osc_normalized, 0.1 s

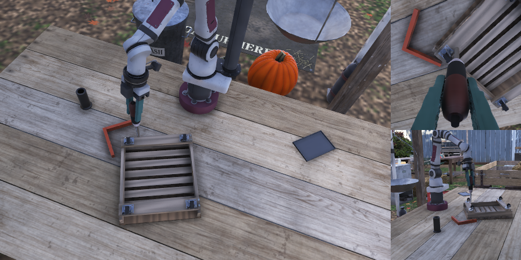R 332 -119 238, 16 -8 -98, 42 91 0, 30. Camera 806 200 986, -54 -13 -83, -33 94 7

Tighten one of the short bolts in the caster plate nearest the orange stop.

[0.020, -0.032, 0.005, 0.004, 0.002, 0.007, 1.00]
